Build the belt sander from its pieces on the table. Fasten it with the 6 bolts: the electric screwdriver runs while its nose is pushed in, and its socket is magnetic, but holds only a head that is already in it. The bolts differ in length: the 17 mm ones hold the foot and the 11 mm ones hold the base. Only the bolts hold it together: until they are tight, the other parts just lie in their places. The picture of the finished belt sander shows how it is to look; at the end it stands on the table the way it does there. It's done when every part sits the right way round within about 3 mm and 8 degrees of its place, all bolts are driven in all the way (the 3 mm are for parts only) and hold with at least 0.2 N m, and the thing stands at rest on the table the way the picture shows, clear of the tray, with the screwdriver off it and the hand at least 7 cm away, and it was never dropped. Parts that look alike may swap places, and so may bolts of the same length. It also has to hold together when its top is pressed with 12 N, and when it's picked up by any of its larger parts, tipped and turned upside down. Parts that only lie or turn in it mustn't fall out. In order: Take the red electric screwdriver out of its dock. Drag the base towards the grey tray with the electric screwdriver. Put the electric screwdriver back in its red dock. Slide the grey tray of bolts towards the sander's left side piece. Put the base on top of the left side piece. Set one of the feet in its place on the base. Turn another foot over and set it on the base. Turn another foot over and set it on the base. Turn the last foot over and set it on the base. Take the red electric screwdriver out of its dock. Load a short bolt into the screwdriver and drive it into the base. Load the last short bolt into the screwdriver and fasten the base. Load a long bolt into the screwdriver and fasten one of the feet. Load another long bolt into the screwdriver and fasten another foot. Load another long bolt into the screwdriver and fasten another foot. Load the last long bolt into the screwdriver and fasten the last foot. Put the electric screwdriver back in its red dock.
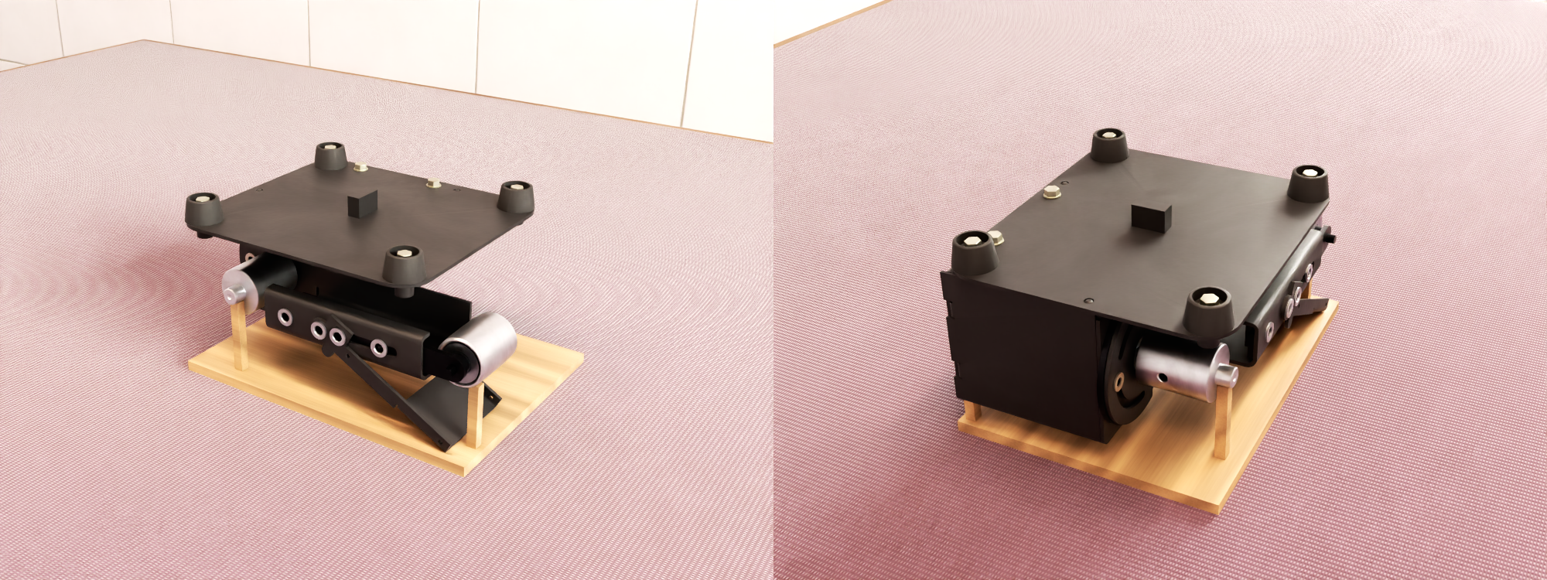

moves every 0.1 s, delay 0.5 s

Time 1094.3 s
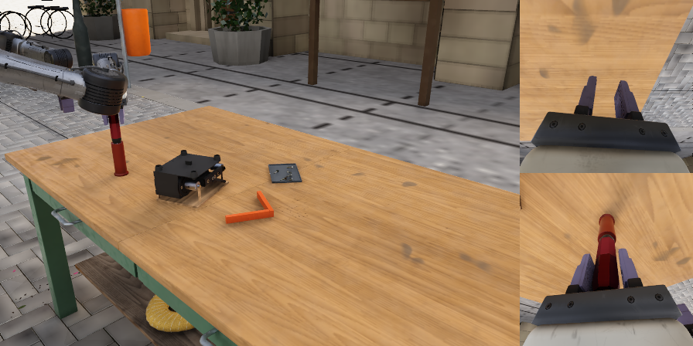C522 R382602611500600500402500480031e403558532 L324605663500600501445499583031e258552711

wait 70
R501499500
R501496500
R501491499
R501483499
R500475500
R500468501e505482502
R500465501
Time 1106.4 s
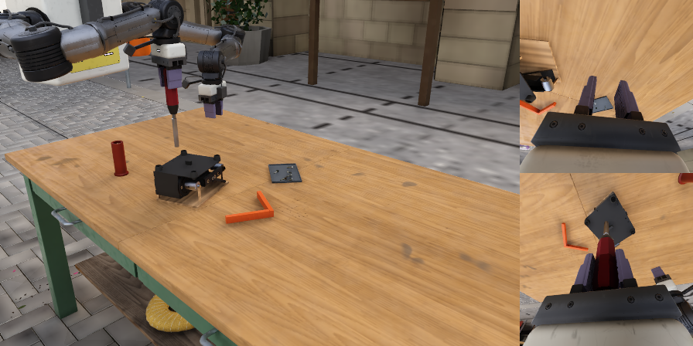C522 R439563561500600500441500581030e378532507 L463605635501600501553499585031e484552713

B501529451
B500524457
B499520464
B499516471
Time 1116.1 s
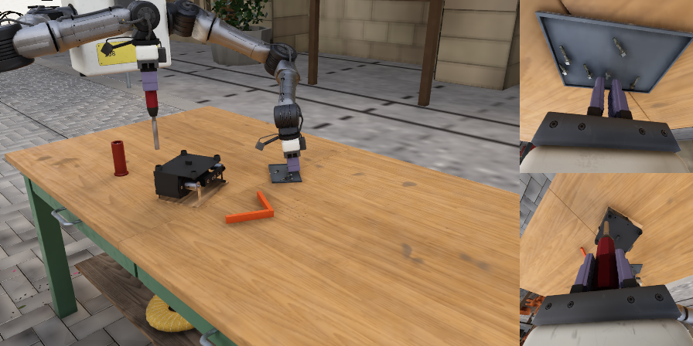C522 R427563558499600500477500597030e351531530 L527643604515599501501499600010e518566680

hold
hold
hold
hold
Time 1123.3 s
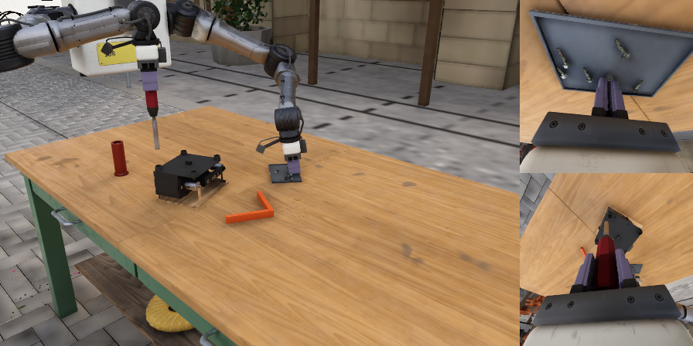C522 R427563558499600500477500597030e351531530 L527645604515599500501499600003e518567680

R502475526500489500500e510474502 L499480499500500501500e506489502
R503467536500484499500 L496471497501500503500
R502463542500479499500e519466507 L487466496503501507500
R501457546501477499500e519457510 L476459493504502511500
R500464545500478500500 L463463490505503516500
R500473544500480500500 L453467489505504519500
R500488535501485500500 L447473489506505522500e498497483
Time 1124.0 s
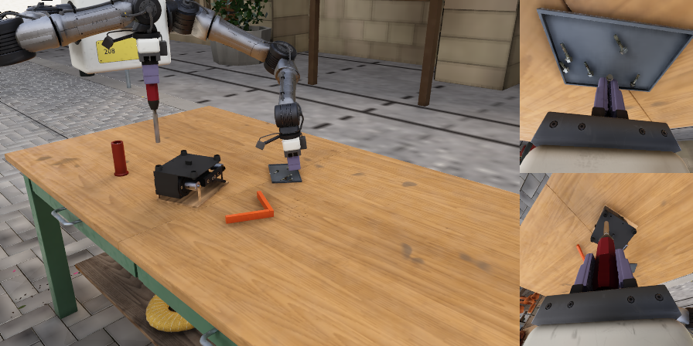C522 R427557565500600499467500594030e356524531 L527639604514599500501499600003e519563680

R500502523501491500500 L444476489506505524500
R500508511500496500500 L442479488506505525500
R500508504 L441480488505505526500
R500505501 L441481489505504527500
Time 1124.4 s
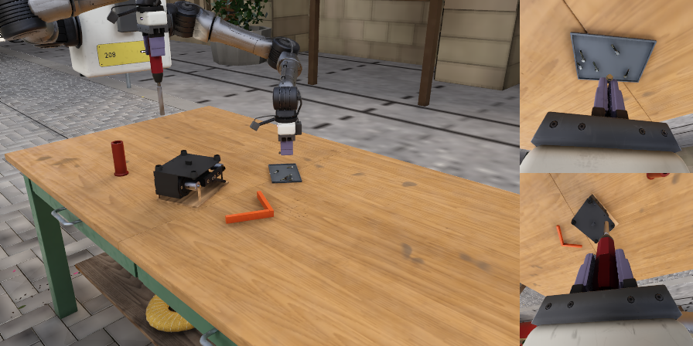C522 R427542583501600499440501580030e365510535 L516624601497600506504495600003e521560678

R500503500 L442482489505504528500
L441484490504504527500
L440485490503504526500e485518480
L441486492503503525500
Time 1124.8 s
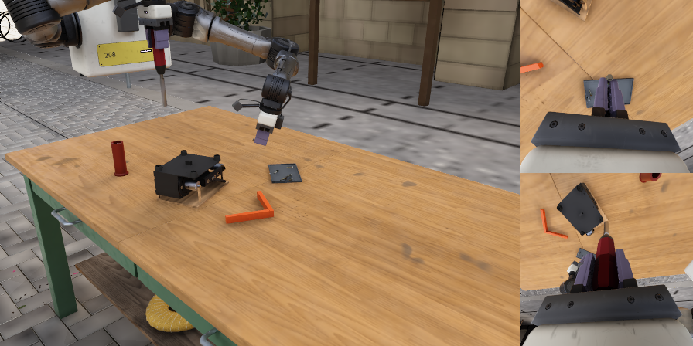C522 R427542592501600500431501572030e369511537 L493615596466593514514490598003e519562670

L443487493503502523500
L443489496502501521500
L444490499501501519500
L452494503501501514500
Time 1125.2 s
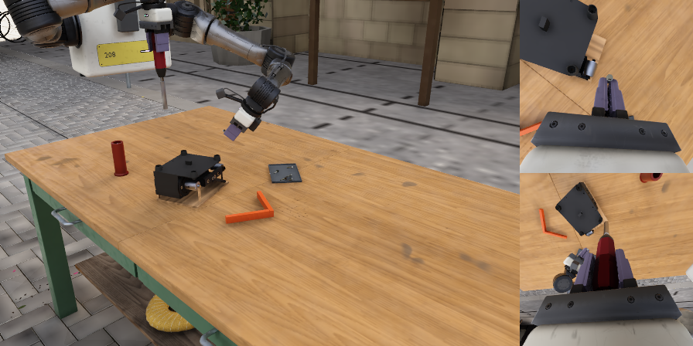C522 R427543592501600500431501572030e369511536 L469607592435573522524492597003e513569661

L463496505501501509500
L476498505
L487500504
L494501503
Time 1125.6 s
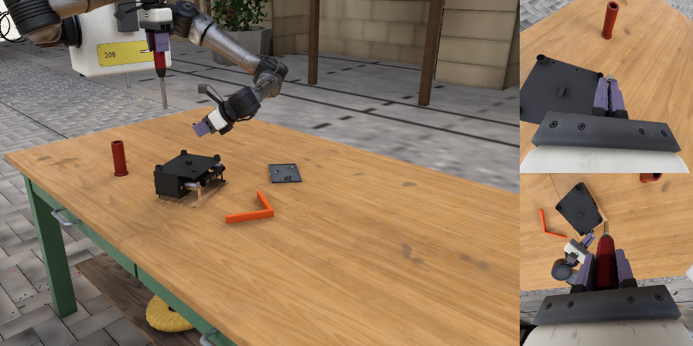C522 R427543592501600500431501572030e369511536 L445602589416548526528497596003e505578656

L497500502
hold
L500500500
hold
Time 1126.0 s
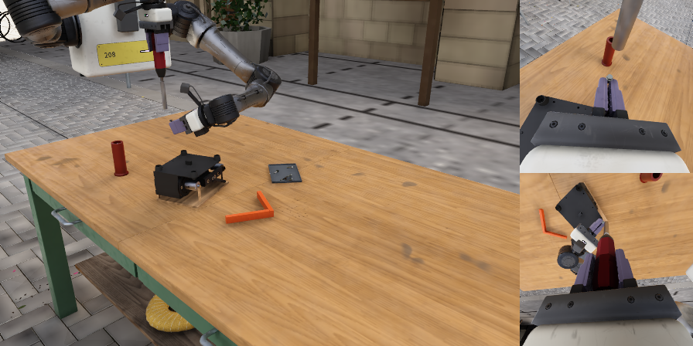C522 R427543592501600500431501572030e369511536 L431601591412538528530499595003e502583655

hold
hold
hold
hold
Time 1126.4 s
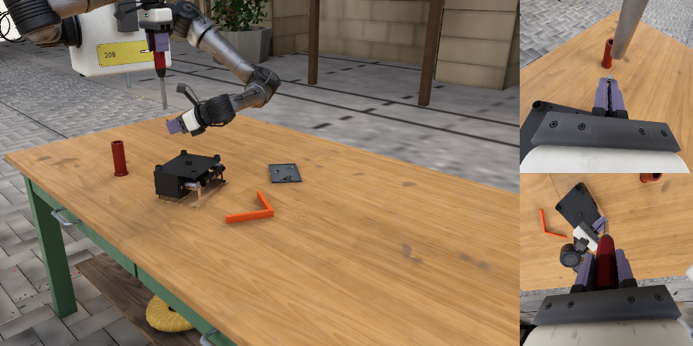C522 R427543592501600500431501572030e369511536 L430601591412539528530499595003e502583655

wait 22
R500501500
R501504501
R501509500
R501513500
R501514500
R501511500
R500506500
R500503500
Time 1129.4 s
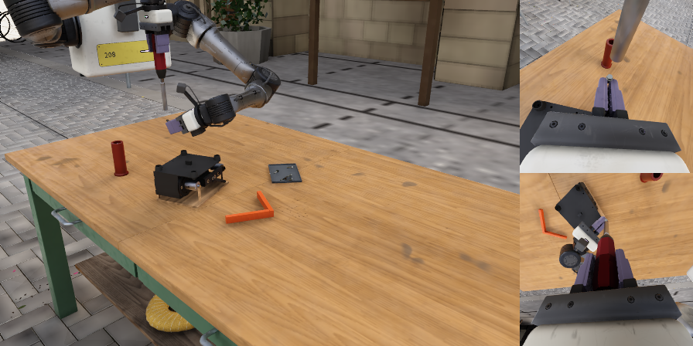C522 R427545592501600500431501572030e369513536 L430601591412539528530499595003e502583655

R500501500
R500501500
R500501500
hold
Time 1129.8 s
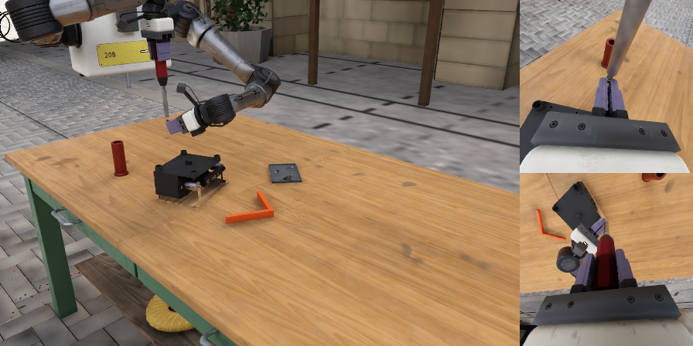C522 R427550592501600500431501572030e369516536 L430601591412539528530499595003e502583655

R500500500
R500500500
hold
hold
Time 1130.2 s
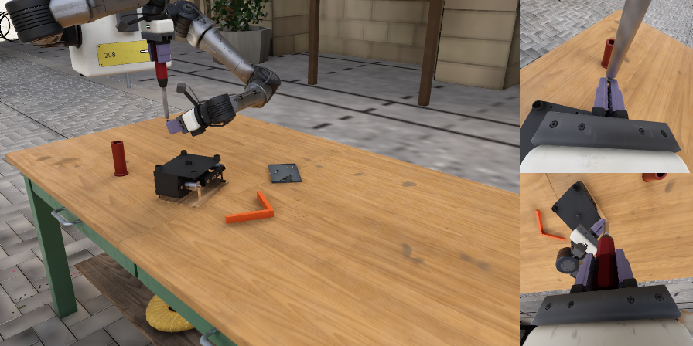C522 R427551592501600500431501572030e369516536 L430601591412539528530499595003e502583655

hold
hold
hold
hold
hold
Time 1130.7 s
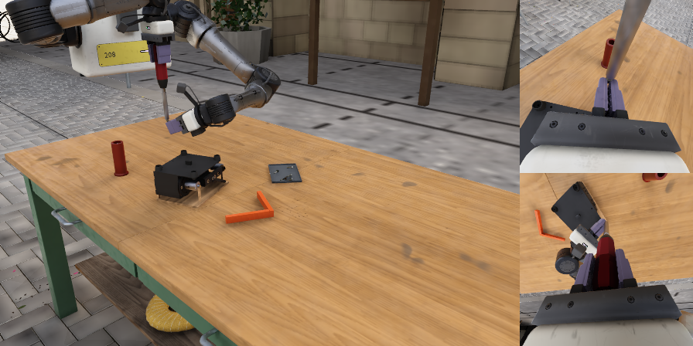C522 R427552592501600500431501572030e369516536 L430601591412539528530499595003e502583655

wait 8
R501500499
hold
hold
R500500500
hold
R500501500
hold
L500499500
L500499500500500501500
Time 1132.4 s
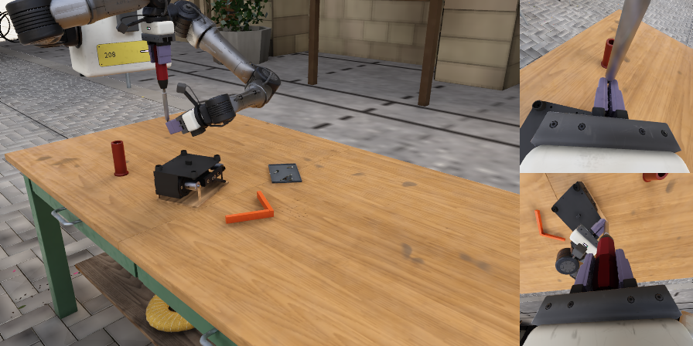C522 R428552592501600500431501572030e369517536 L430601591412539528530499595003e502583655

hold
hold
hold
hold
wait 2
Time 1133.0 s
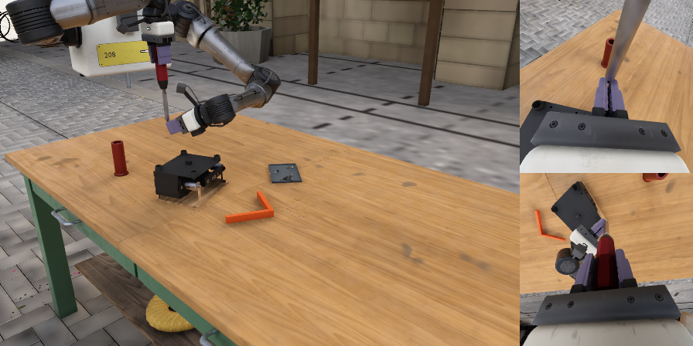C522 R428552592501600500431501572030e369517536 L430601591412538528530499595003e502583655

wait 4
R500500500500497500500
R500500500500490500500
R500500500500482500500
R500500499500474500500e499503499
R500500499501468500500
R500500499501466500500
R501500499500465500500
R501499500500466500500
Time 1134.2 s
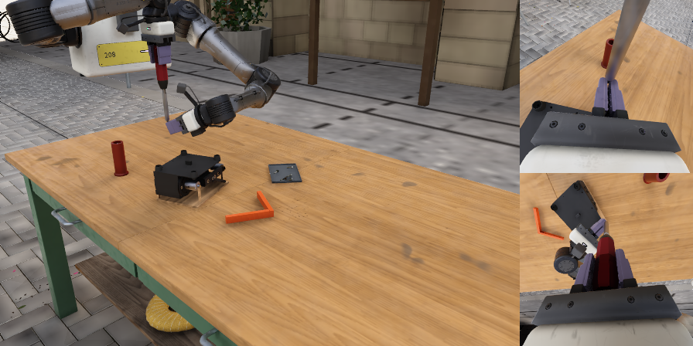C522 R428552592501600500427501568030e369517536 L430601591412538528530500595003e502583655

R501499499500466500500
R500499499500466500500
R501500499500465500500e499496500
R501499500500465500500e498486501
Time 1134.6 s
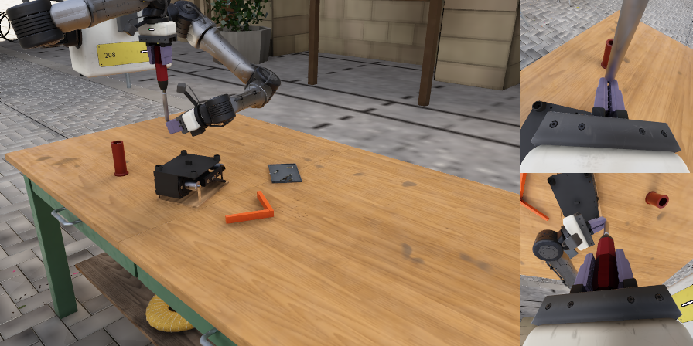C522 R428553591501600501404501526030e370520535 L430601591412538528530500595002e502583655

R501498500500466500500 Le501497500
R501498500500466500500
R502499499500468500500
R501500500500473500500
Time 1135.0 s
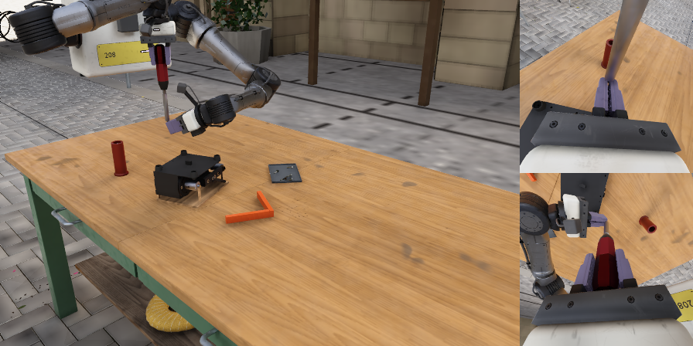C522 R428553591501600502402501478030e370522535 L430601591412538528530499595002e502583655

R501499500500481500500
hold
R500499499500498500500
hold
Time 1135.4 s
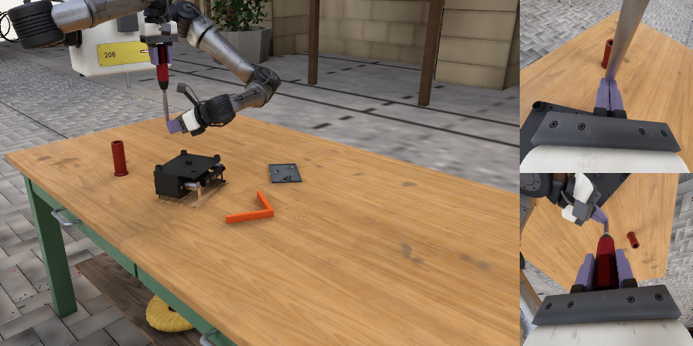C522 R429553591500600502424501435030e370521536 L430601591412538528530500596002e502583655

hold
hold
hold
hold
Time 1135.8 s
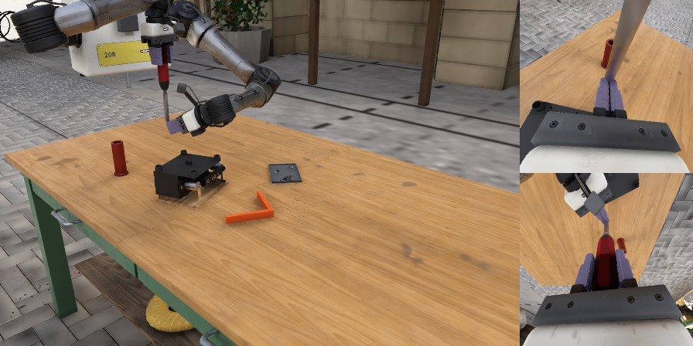C522 R429553591499600502441501419030e371522536 L430601591412538528530499595002e502583655

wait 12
R500499500499499500500
hold
hold
hold
hold
hold
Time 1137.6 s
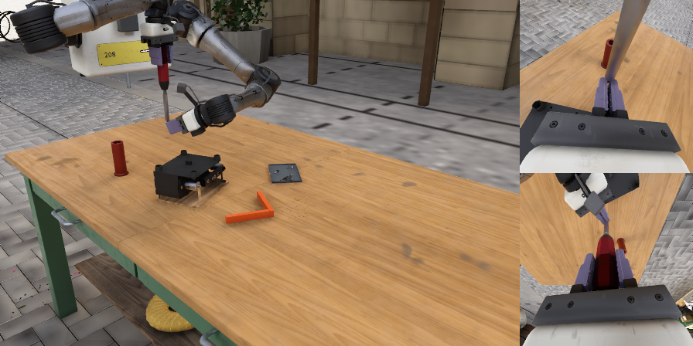C522 R429553591499600502441501419030e371522536 L430601591412538528530499595003e502583655

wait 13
L500500500500500500514
L500500500500500500506
hold
hold
hold
hold
hold
hold
hold
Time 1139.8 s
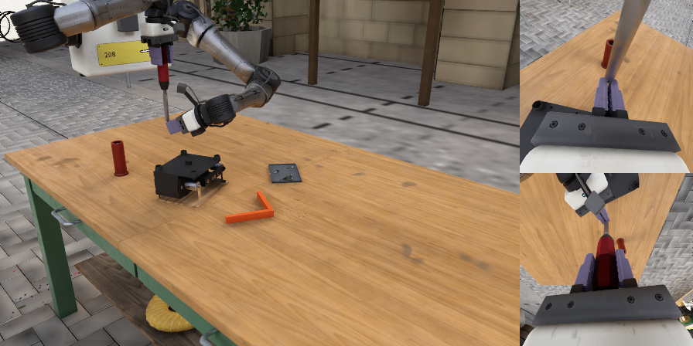C522 R429553591499600502441501419030e371522536 L430601591412538528530499596006e502583655

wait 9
R500497500
R500495500
R500491500e498490500
R500488499e497484501
R501489497500501500500e495482500
R501493495500503500500e494486500
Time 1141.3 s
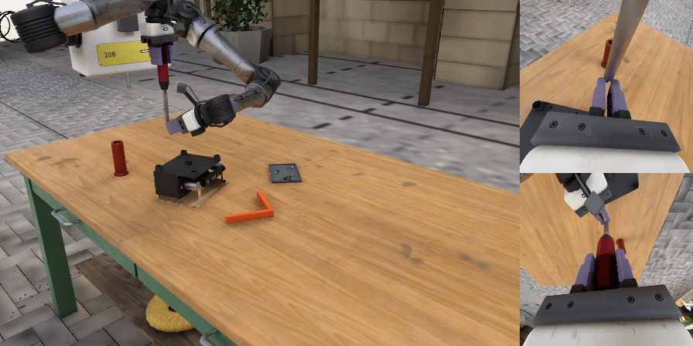C522 R429553591499600501441500419030e371522536 L430601591412538528530499596008e502583655

R504508486500507500500
R507526477499511500500 L501501500
R507541473499514499500e489522493 L505500499
R506553473496516499500 L510498497
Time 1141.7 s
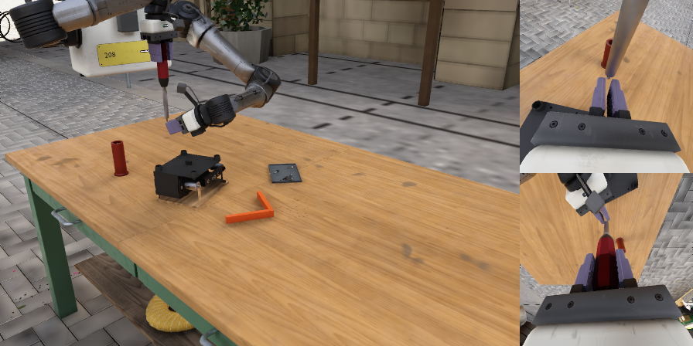C522 R429549591499600501441500419030e370516536 L430601591412538528530499595008e502583655

R501554480495512501500 L517492494498500501500
R498551488493507504500 L525487492497500501500
R500498500500500500500 L500499500500500500500
R499492503
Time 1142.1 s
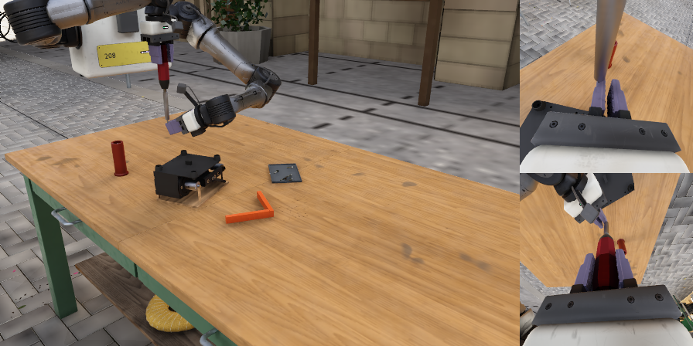C522 R431553585500600504433503426030e366520534 L430603591412539528529498596009e502583655

hold
L499500500
hold
hold
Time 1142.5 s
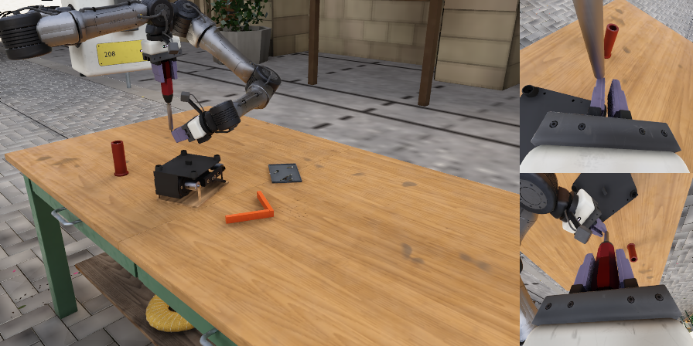C522 R432566578502600507422506437030e363527533 L436605591414543528530496595008e503581655

hold
hold
hold
hold
